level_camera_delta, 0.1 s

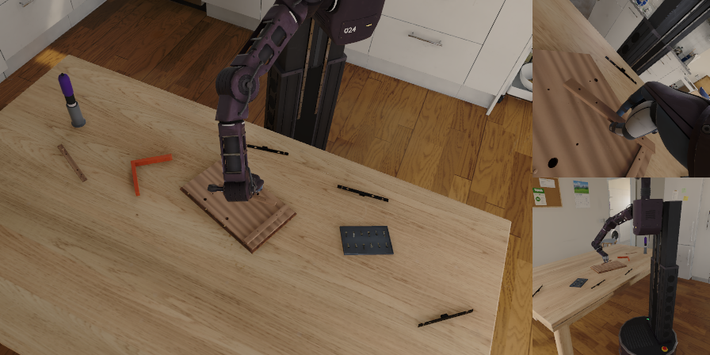R 7 1141 829, 3 100 7, 33 -8 94, 5, tips 13 28 105, 13 52 105, 5 38 55, -8 35 49, -18 34 45. Base. Camera 1208, 4 79 62, 100 -6 0

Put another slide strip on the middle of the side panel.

R497500499501469500495t500506498i501494499r500500500l500500500 B500500500
